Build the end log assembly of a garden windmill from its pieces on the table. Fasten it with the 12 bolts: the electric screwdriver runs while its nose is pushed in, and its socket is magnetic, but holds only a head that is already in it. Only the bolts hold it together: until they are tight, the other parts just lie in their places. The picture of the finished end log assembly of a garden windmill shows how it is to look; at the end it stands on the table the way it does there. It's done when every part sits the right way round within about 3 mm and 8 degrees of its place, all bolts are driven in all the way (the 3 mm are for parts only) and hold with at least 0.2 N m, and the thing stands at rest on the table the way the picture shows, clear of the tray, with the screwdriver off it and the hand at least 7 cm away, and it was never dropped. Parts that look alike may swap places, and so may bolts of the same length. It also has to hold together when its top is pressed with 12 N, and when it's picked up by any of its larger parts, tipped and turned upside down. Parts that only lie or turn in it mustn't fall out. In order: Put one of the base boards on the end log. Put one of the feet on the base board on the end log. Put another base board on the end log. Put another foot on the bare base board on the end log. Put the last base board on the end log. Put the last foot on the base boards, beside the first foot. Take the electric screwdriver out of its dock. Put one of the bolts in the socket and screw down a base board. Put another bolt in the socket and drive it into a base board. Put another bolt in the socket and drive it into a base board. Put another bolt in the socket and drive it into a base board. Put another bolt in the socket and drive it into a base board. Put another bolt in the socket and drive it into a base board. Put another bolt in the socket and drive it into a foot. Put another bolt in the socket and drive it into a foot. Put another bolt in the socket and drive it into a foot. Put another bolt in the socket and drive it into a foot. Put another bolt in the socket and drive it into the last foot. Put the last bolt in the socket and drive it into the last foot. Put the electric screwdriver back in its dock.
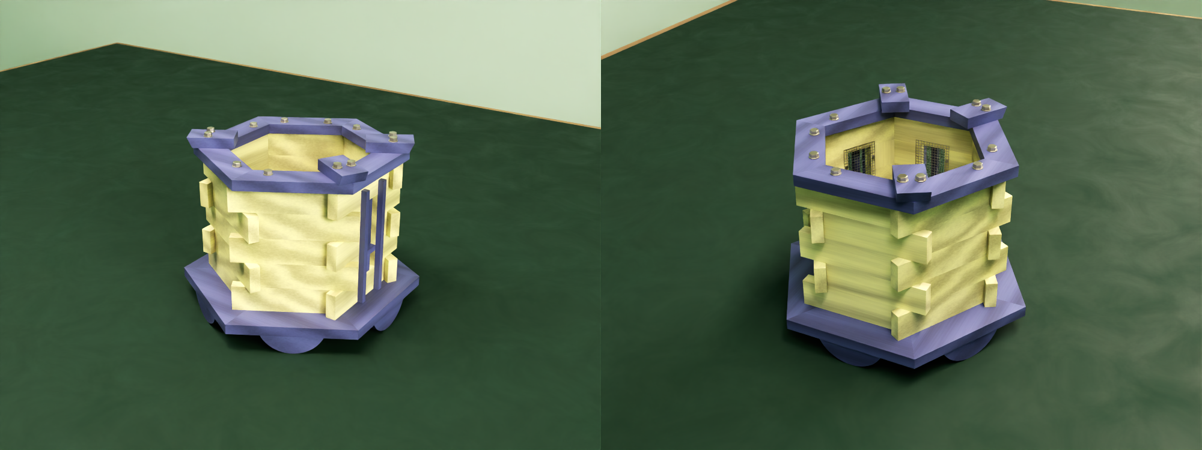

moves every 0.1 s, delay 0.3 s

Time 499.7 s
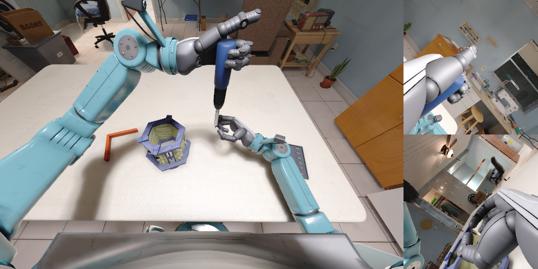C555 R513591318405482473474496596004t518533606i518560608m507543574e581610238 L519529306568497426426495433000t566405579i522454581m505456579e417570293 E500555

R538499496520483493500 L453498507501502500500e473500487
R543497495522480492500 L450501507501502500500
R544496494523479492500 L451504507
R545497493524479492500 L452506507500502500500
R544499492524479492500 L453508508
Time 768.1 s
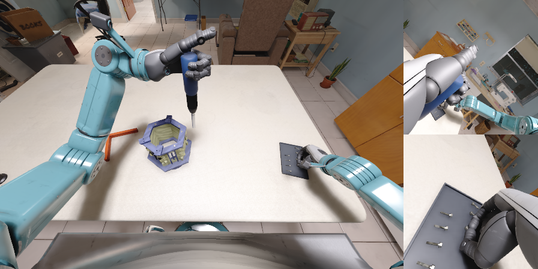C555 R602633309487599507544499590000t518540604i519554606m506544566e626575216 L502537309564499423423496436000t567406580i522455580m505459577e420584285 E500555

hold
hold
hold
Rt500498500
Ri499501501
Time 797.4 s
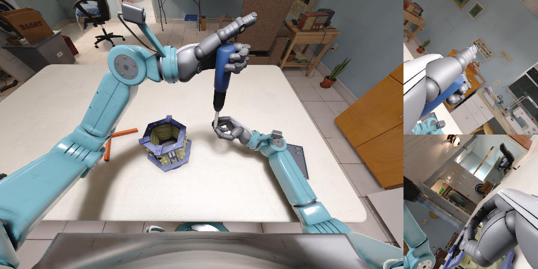C555 R510591317409481463463498593000t518541606i519554607m507545563e582608244 L523532308580500441441496420000t566406580i522455580m505460577e422580289 E500555

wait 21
R501498499
R501497498
R501496499
R501496499
R501497500
R500498500
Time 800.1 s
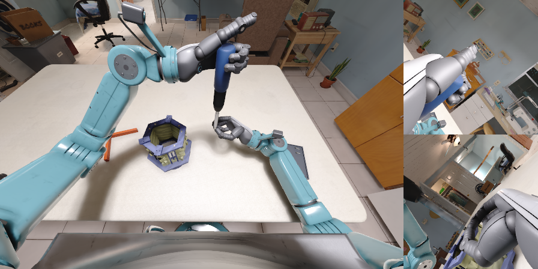C555 R510590317409481463463498593000t518541606i519554607m507545563e583608243 L523532307580500441441496420000t566406580i522455580m505460577e422580289 E500555

R500498501
hold
R500498500
R499498499
hold
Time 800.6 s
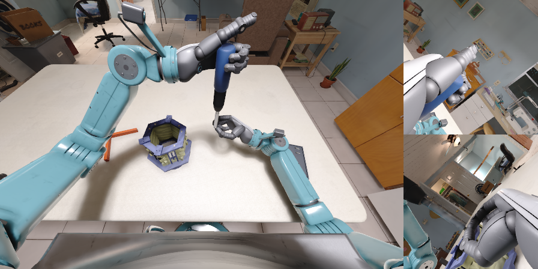C555 R511589317409481463463498593000t518541606i519554607m507545563e583608243 L523532308580500441441496420000t566406580i522455580m505460577e422580289 E500555

R500499499
R501499500
R501498501
hold
R499497500
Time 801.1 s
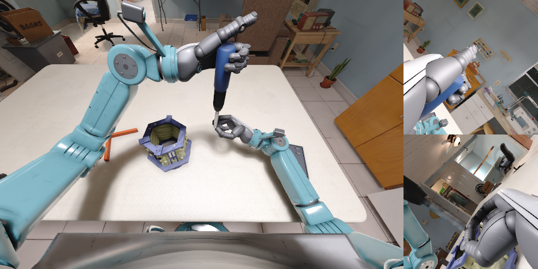C555 R511588317409481463463498593000t518541606i519554608m507545563e584608243 L523532307580500441441496420000t567406580i522455580m505460577e422580289 E500555

hold
hold
R500501500
R500503500
hold
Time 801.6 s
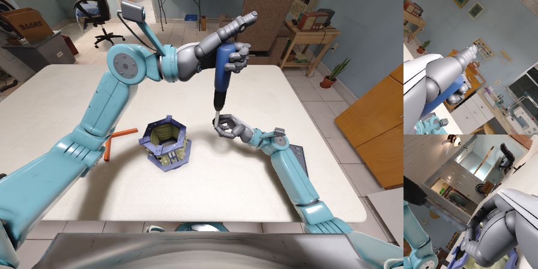C555 R511588317409481463463498593000t517541606i519554608m507545563e584608244 L523532307580500441441496420000t567406580i522455580m505459577e422580289 E500555

Rt501503498
hold
hold
hold
R500501500500502500500
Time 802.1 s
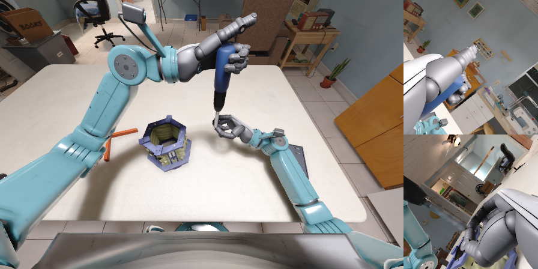C555 R511588317409481463463498593000t517541606i519554608m507545563e583608244 L523532308580500441441496420000t566406580i522455580m505460577e422580289 E500555

R500501499500504500500
R500502499500507500500
R500503499500509500500
R500503499500511500500
R501503499500511500500
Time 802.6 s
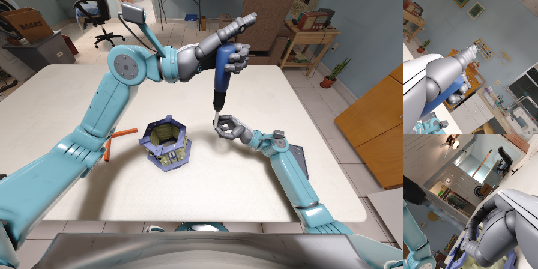C555 R510589317407481469468498595000t517541606i519554608m507545563e583609241 L523532308580500441441496420000t566406580i522455580m505460577e422580289 E500555

R501503499500510500500
R500503499500508500500
R499502499500506500500
hold
R500500500500501500500
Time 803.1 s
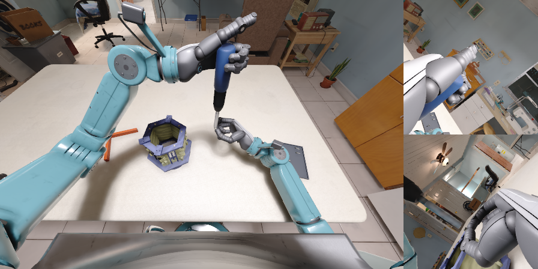C555 R511590317403481485485498599000t517541606i519554608m507545563e581610233 L523532308580500441441496420000t566406580i522455580m505460577e422580289 E500555

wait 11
Ri501496498
hold
hold
hold
hold
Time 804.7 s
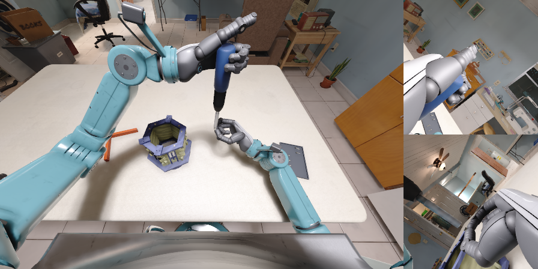C555 R510591317402481489489498599000t517541606i519554608m507545563e580610230 L523532308580500441441496420000t566406580i522455580m505460577e422580289 E500555

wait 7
Rt501503498
hold
hold
Ri500497498
hold
hold
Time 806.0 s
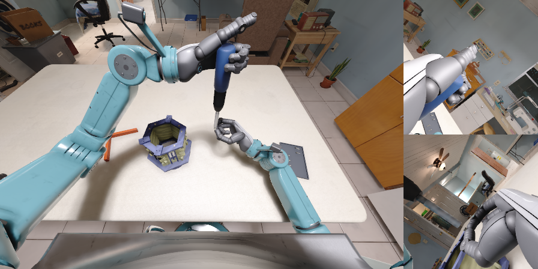C555 R510591317402481489489498599000t518541606i519553607m507545563e580610230 L523532308580500441441496420000t566406580i522455580m505460577e422580289 E500555

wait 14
R500498500
R499497501
R499496501
R500497500
R501497499
